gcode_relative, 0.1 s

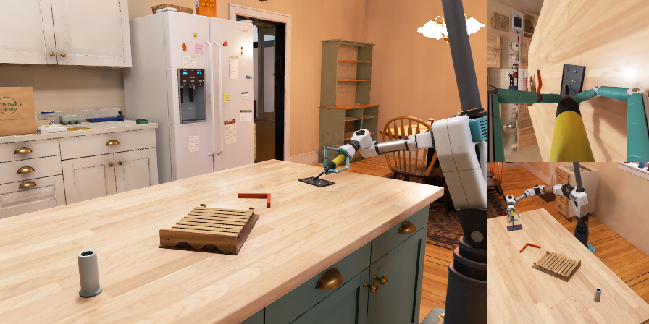R 711 -208 37, 22 84 -49, -46 -35 -81, 22, tips 0 -17 165, 15 8 165, -15 9 165. Base. Camera -247 1277 446, 69 -69 -20, -71 -71 -1

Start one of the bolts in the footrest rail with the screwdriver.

G91 G1 X0.0 Y0.0 Z-1.5 A0.0 B0.0 C0.0 S7.0
